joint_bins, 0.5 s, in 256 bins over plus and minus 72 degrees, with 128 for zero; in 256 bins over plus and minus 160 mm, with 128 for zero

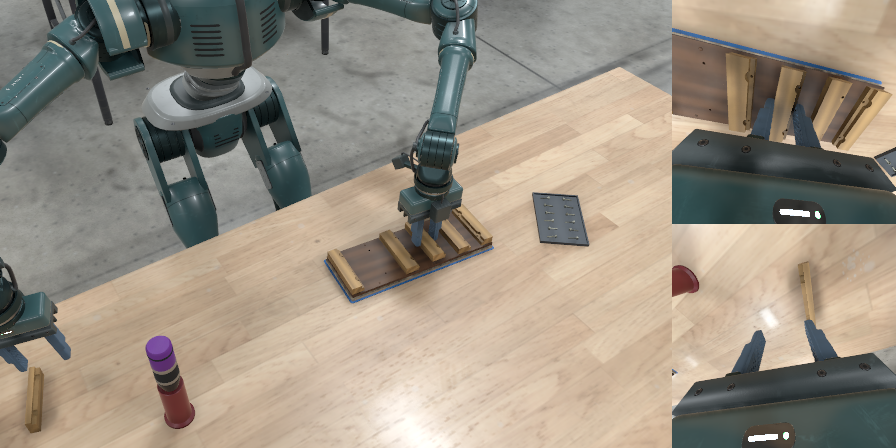R joints 55 66 -47 64 -98 93 12, 469 -531 97, 0 15 -99, -33 -93 -15, 56. L joints 89 28 -113 77 -85 68 -140, 536 167 37, 0 -1 -100, 12 99 -1, 27. Torso joints 352. Base. Camera 1199 -473 949, -60 39 -70, 54 84 1

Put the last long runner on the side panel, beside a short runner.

128 125 124 119 116 120 121 130 128 128 128 128 128 128 128 3 128 128 128 128
